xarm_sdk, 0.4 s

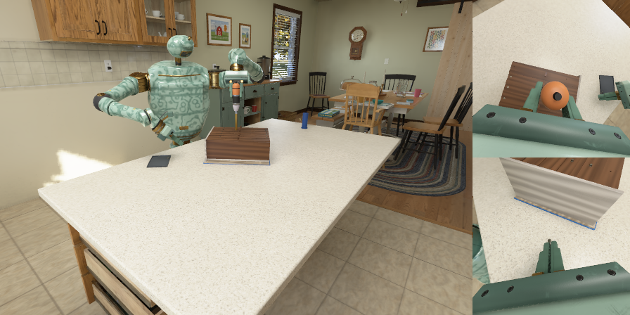R 543 -84 836, -2 72 -69, 97 19 17, 2. L 633 186 1073, 48 -21 -85, -40 -92 -1, 35. Base. Camera 1854 -268 1240, -88 33 -35, 35 94 0
right.set_servo_cartesian([543.4, -83.8, 835.8, 166.2, -44.3, 110.7])
right.set_gripper_position(14)
left.set_servo_cartesian([633.2, 185.8, 1073.3, -179.5, -31.7, -24.0])
left.set_gripper_position(270)
base.move(0.0, 0.0, 0.0)

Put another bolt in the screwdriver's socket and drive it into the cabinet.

right.set_servo_cartesian([510.3, -15.6, 860.8, 175.6, -68.8, 95.3])
right.set_gripper_position(22)
left.set_servo_cartesian([574.6, 99.2, 1073.9, -179.9, -31.6, -40.4])
left.set_gripper_position(0)
base.move(0.0, -0.1, 0.0)
